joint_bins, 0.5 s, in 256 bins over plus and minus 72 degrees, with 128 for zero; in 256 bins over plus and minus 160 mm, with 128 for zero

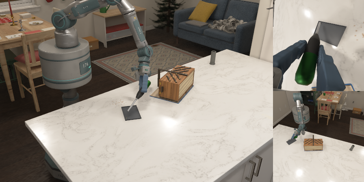R joints 0 60 97 -70 38 28, 622 -146 872, 12 -58 -80, -53 65 -55, 36. Torso joints 305. Base. Camera 1124 -1556 1674, -31 83 -47, 94 35 -1

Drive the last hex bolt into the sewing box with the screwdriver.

121 133 130 130 135 80 0 128 128 128 128
